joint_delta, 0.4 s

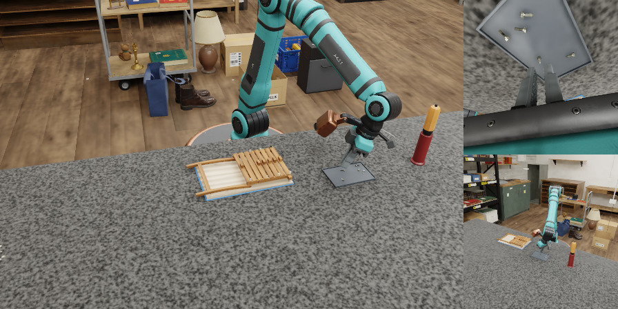R joints -2 8 109 -15 76 136, 656 -34 40, -21 -27 -94, 78 -62 0, 12. Base. Camera 1378 -928 855, -69 43 -58, 53 85 0

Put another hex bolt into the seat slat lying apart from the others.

R500499490506516514500 B500500500
